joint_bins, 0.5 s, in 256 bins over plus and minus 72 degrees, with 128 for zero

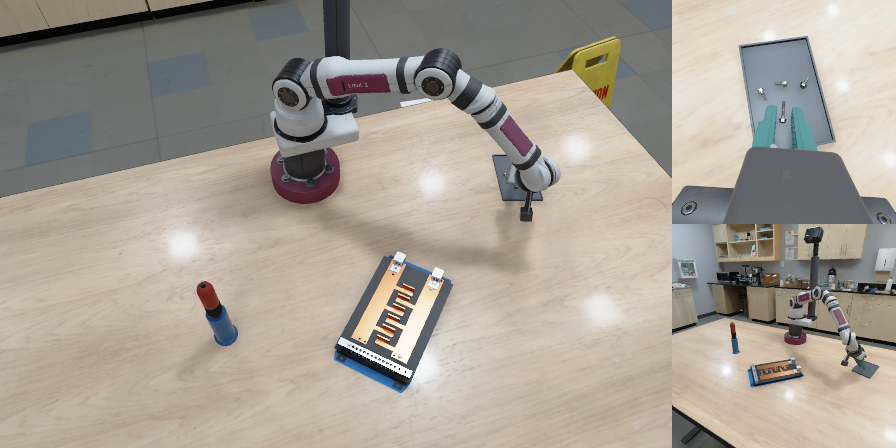R joints -51 64 69 25 72 -144, 194 477 33, -52 33 -79, 54 84 0, 15. Camera 839 -153 972, -57 15 -81, 29 96 -2

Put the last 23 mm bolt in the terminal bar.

128 131 127 130 126 127 48
